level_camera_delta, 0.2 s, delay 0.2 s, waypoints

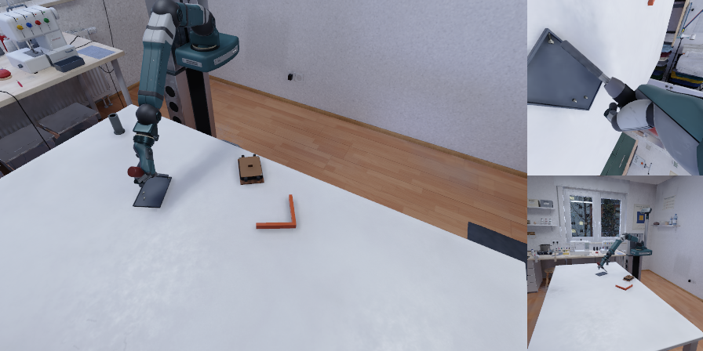R -429 693 639, -67 61 -42, 66 23 -71, 0, tips 35 65 102, 20 40 64, 5 40 63. Base. Camera 780, 1 71 70, 100 -2 0

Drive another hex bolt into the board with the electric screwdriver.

R520470520470493511500t500501500i500509493m500505496 B501500500
